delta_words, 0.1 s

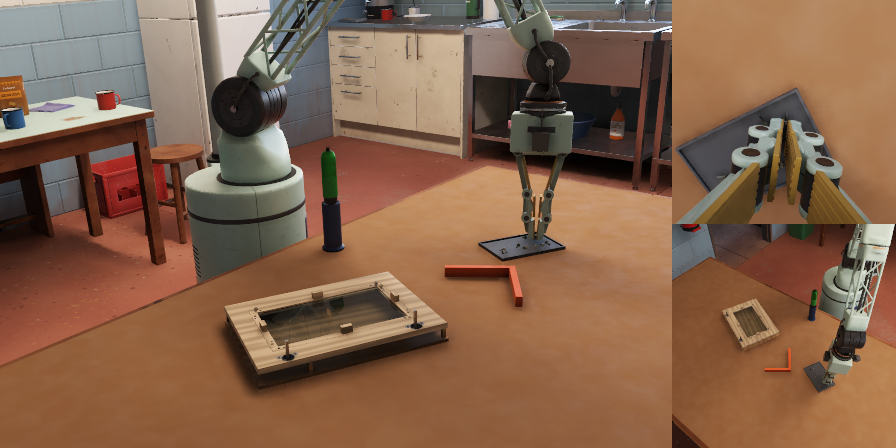R 392 542 1376, -4 99 -12, 96 0 -29, 4. Base. Camera 574, -2 35 94, 100 5 0

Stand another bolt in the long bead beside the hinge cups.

R right 1 down 1 open 1 B500500500
